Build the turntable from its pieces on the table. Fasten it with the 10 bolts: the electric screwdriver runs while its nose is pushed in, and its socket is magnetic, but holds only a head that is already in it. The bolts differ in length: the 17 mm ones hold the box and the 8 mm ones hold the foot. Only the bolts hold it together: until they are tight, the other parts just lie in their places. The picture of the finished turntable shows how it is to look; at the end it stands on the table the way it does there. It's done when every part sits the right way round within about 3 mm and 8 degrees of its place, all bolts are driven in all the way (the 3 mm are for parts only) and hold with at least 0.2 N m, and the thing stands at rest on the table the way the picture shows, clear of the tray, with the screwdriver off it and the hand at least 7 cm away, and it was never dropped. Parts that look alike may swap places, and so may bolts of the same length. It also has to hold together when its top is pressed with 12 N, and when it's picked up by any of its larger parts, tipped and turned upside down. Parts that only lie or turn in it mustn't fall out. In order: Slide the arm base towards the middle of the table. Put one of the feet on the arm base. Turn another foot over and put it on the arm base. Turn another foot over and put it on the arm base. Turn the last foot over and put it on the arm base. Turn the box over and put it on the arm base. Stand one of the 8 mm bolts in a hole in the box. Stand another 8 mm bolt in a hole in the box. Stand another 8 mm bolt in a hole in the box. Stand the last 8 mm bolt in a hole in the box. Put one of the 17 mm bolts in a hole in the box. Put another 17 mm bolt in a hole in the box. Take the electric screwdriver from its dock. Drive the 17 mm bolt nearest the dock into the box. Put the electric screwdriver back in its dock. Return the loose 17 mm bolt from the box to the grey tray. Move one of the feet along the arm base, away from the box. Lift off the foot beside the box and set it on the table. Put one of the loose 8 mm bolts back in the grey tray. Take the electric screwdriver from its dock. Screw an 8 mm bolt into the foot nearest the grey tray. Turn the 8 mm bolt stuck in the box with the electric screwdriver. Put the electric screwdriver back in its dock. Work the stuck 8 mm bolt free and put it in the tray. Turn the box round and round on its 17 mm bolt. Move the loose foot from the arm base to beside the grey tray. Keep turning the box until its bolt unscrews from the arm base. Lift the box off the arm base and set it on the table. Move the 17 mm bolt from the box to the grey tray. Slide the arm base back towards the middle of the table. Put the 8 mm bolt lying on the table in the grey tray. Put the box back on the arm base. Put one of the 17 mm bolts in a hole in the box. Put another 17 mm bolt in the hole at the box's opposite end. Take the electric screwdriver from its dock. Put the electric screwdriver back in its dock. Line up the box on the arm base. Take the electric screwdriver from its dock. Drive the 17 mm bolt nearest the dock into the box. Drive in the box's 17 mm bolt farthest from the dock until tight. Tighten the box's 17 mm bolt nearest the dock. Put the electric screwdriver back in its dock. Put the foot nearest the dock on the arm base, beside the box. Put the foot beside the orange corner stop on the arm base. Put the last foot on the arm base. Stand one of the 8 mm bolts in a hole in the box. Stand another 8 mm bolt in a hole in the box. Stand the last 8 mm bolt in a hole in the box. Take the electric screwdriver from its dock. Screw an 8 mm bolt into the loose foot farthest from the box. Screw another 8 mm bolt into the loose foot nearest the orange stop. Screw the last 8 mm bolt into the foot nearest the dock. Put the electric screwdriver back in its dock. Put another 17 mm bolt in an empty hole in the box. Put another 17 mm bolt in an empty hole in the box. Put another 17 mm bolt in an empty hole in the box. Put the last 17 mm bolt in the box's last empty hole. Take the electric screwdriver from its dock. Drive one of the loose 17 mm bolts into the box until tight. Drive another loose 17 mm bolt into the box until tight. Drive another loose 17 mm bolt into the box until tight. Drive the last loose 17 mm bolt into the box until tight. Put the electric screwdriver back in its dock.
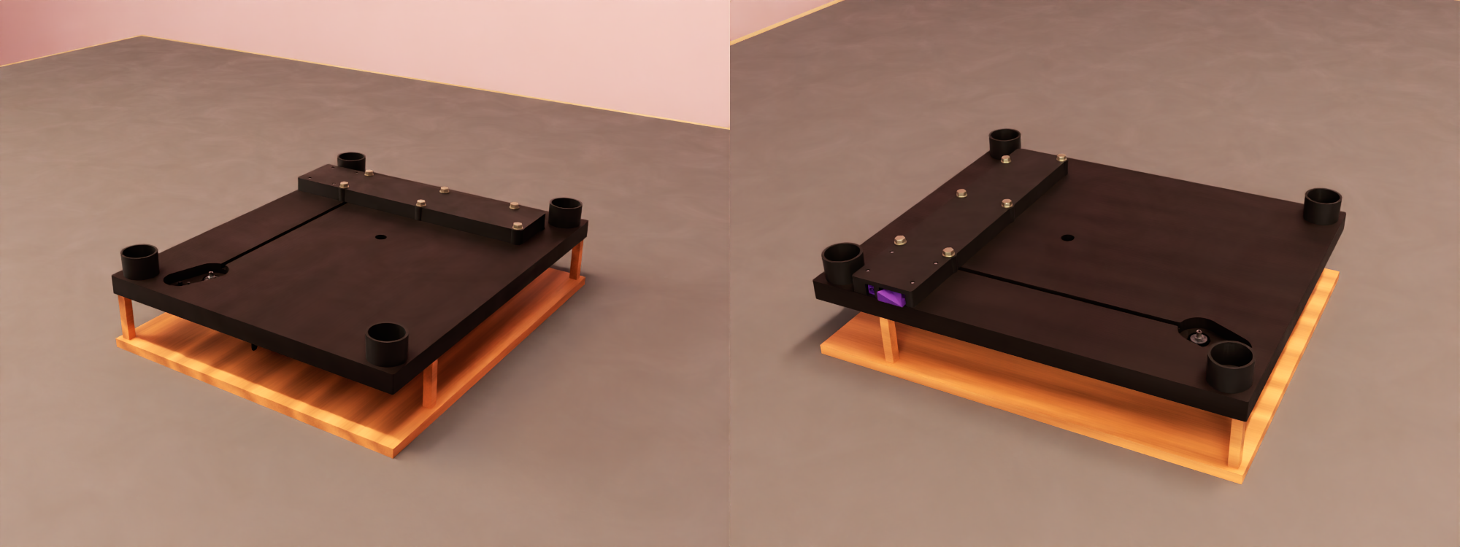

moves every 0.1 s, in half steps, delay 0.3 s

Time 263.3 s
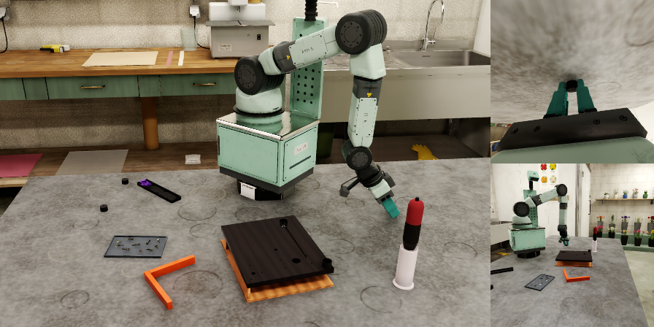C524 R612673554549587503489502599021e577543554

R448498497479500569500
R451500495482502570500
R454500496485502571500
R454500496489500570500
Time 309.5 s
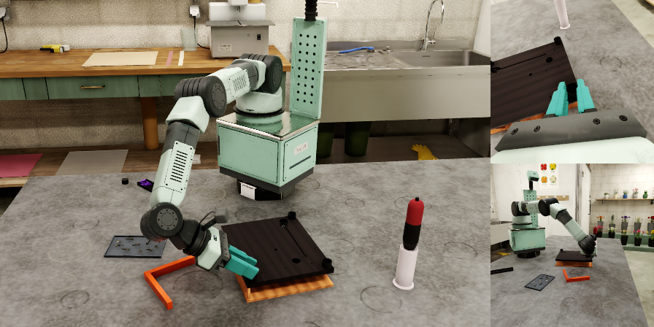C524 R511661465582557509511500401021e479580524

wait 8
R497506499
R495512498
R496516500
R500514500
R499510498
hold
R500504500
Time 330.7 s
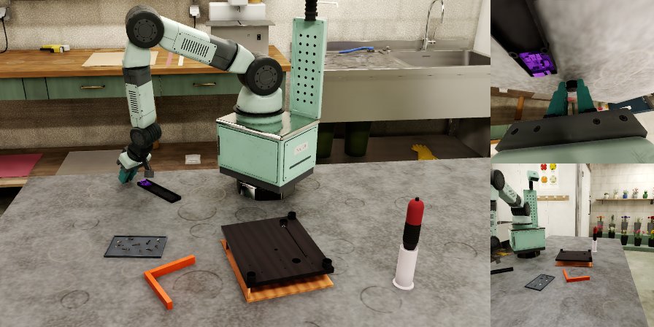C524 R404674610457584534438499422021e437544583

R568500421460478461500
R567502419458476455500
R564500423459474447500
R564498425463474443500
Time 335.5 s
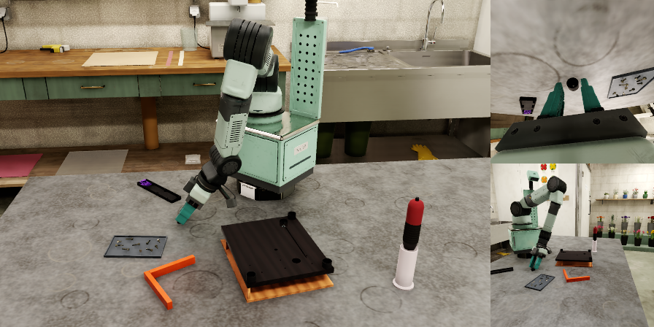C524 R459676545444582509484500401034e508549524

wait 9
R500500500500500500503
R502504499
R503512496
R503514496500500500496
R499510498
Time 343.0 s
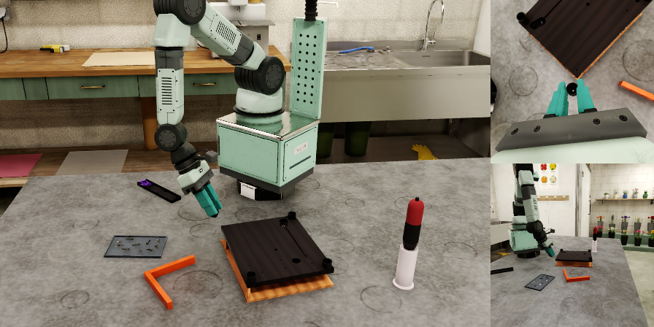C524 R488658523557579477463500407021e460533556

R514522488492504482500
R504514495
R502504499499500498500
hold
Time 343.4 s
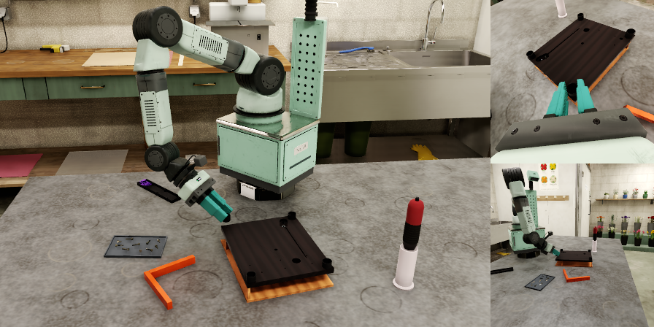C524 R494660518575557467460500409021e448547558

hold
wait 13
R500508500
R501518502
R501520502
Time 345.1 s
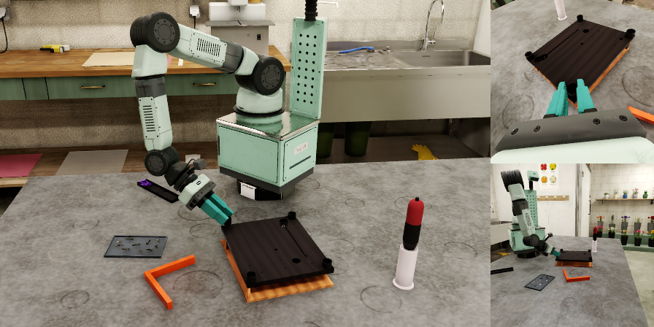C524 R494660518575557467460500409021e448548558

R498516501
R498512501
R500508500
hold
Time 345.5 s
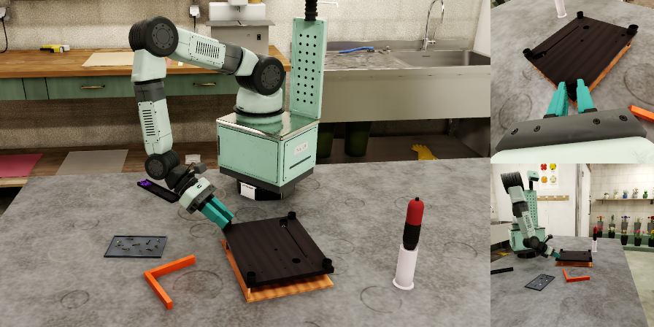C524 R494664518575557467460500409021e446551558

hold
hold
hold
hold
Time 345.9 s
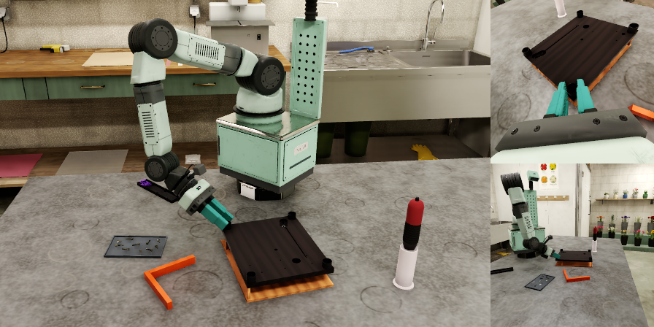C524 R494664518576556467460500409021e446552558

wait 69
R500504500
R500500500501500502514
R501500502501500502507
hold
R500500500
hold
hold
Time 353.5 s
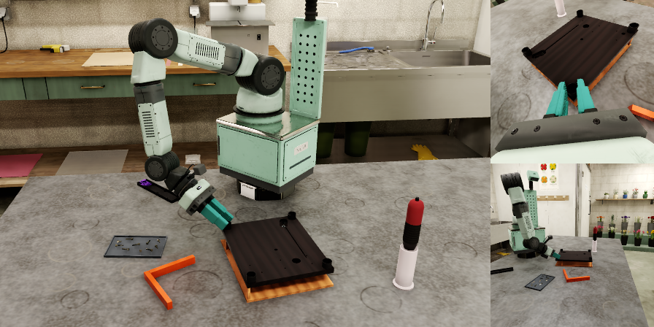C524 R494664519575557467460500409034e446552558

hold
R500496500
R500494500
R500486500
R500480500
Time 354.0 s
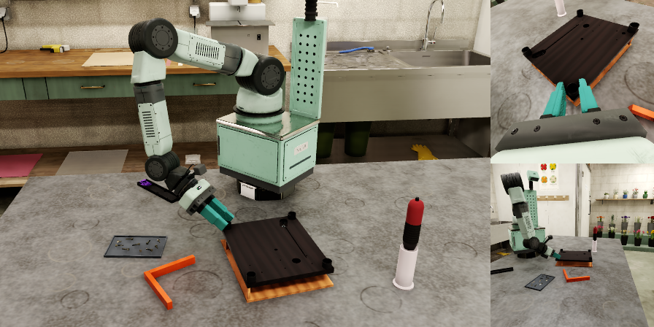C524 R494664518575557467460500409028e446551558

R485472506495496503500
R465468511487492510534
R431480520472484520500
R406496528462476531500
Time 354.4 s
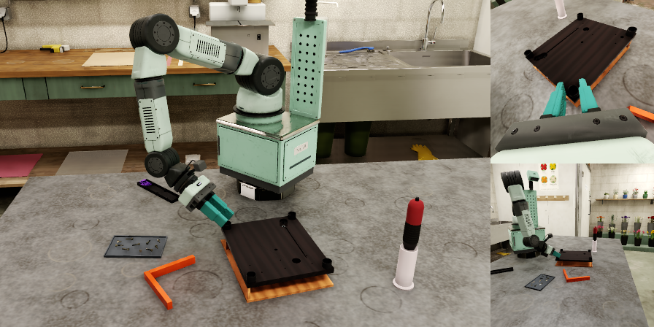C524 R493660519575557467461499408028e447548559

R397506533454470537500
R397508533452464541500
R401508533451460544500
R408506533454458544500
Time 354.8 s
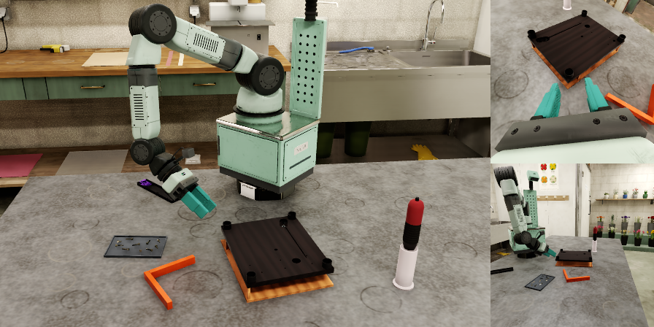C524 R476658524569562463478469407062e443543569

R418506534457456545500
R420506541458454547500
R427506546461452545500
R436506550462450542500
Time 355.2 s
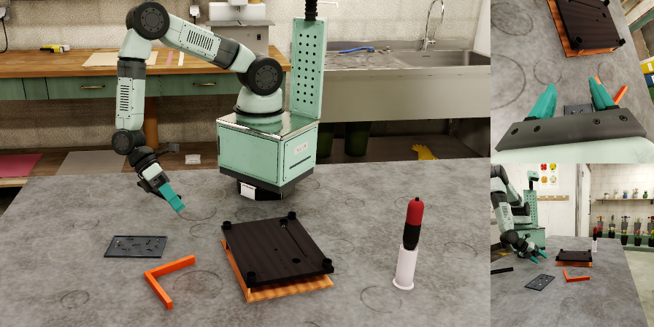C524 R457659531560569459518439423062e438543581

R440506557464448541500
R445506565464446543500
R452506570466444542500
R463508576469444538500
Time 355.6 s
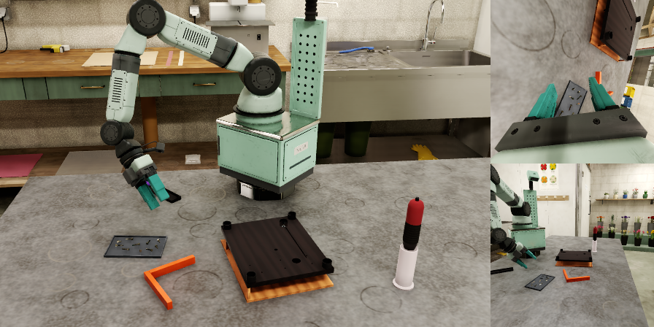C524 R442661543551576459565435461062e435543594

R466510586469442538500
R474508588470440537500
R478510600470438536500
R483510604469438534500
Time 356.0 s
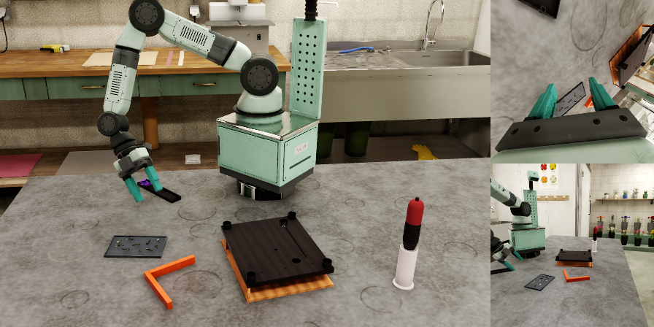C524 R435662557546579459587450501062e433544610

R483510608469442531500
R483510608473446529500e516512585
R484514603477452524500
R487518595481460520500
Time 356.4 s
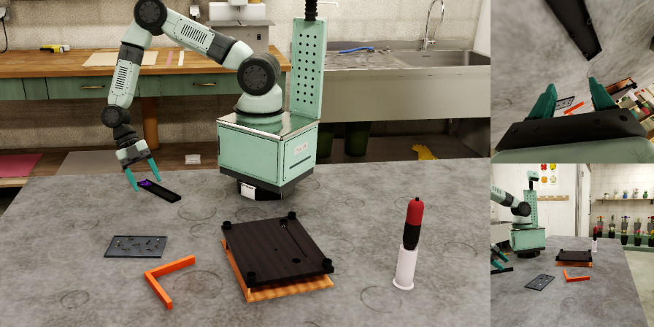C524 R430664581543581460583481552062e435546629

R491526569486474512500
R493532545492484507500
R498526517
R498510505
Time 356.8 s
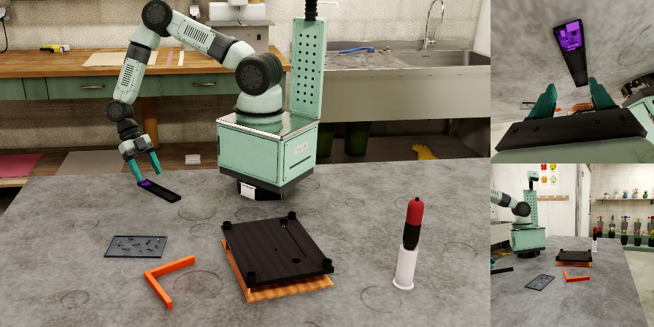C524 R427669598543581460569499572062e438550643

hold
hold
hold
hold
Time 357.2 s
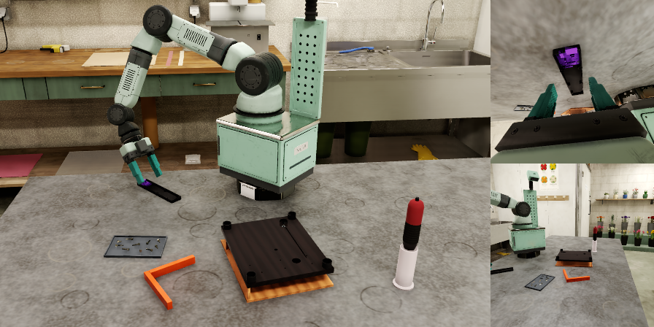C524 R427671600543581461568499573062e438553645

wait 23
R500500500500500500492
R498510505
R493522513
R493528513
R498526505
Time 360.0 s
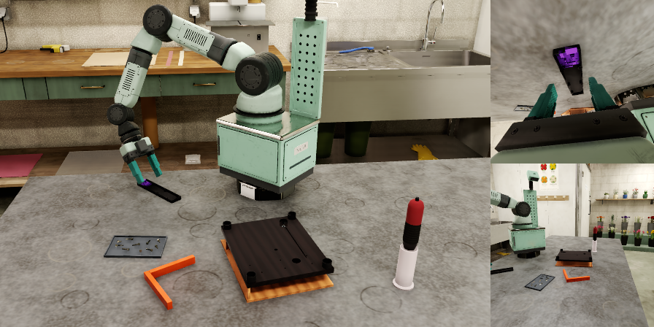C524 R427671600543581461568499573054e437554645

R500518500
R500512500
hold
R500502500
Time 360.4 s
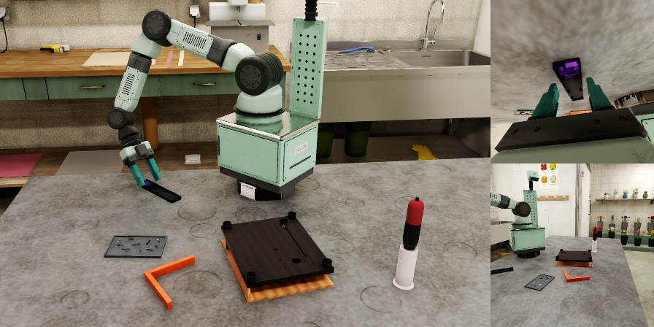C524 R426677601543581461568499573054e436558646

R500500500500500500460
R500500500500500500460
R500500500500500500460
R500500500500500500490
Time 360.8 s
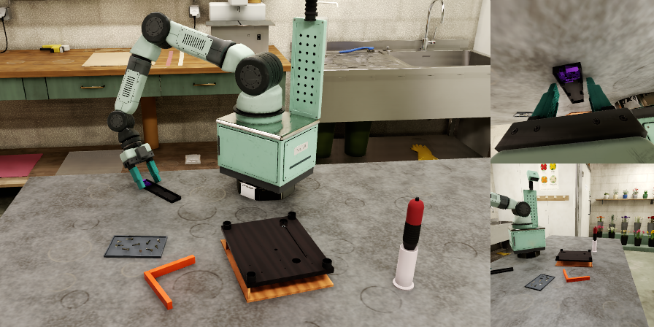C524 R426677601543581461568499573054e436559646

R500500500500500500490
R500500500500500500490
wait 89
R500496500
R500488500
R501476497
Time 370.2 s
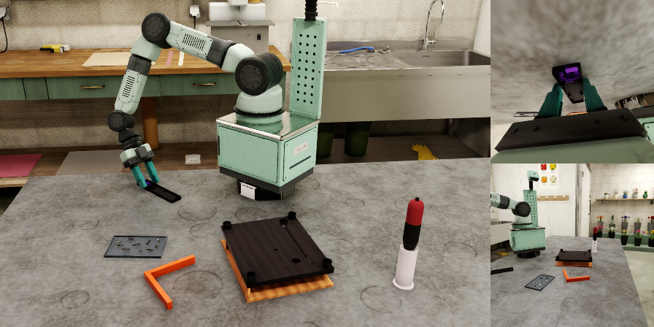C524 R426677601543581461568499573040e436559646

R507460487
R511448471502496503500
R514442448508492509500
R517440428512488514500
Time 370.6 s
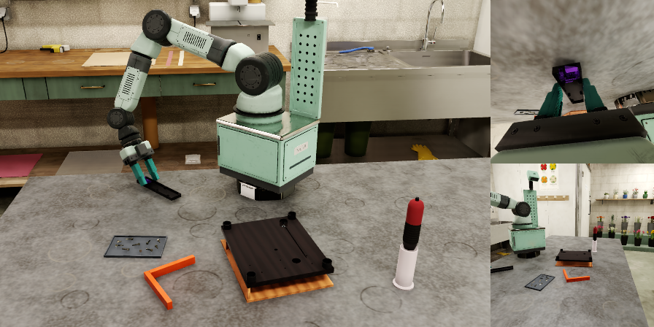C524 R427672600543581461568499573040e437554645

R521444415515484519500
R523450414516482521500
R524454413516482525500
R526456412516482525500
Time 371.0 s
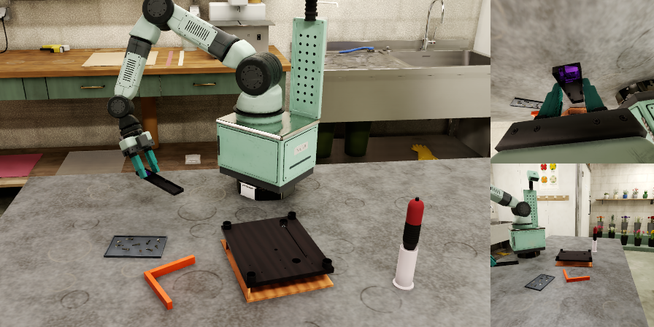C524 R431660585536589473561500580040e440539632

R528460411516480528500
R530460410516480528500
R531462409517478530500
R532466411515480531500
